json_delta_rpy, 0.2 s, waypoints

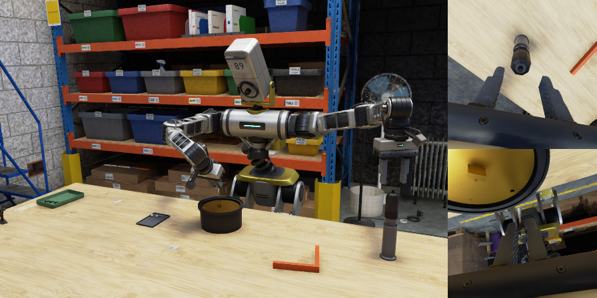R 397 -32 143, -70 3 -72, -7 -100 3, 13. L 460 573 249, 0 0 -100, 50 -86 0, 50. Base. Camera 1634 596 602, -88 -42 -23, -43 90 -3

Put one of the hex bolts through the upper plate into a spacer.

{"right": {"position": {"x": -3.1, "y": 6.1, "z": -18.5}, "rotation": {"roll": 0.0, "pitch": 1.3, "yaw": 1.6}, "grip": 0.00}, "left": {"position": {"x": -0.1, "y": -0.2, "z": 0.1}}}
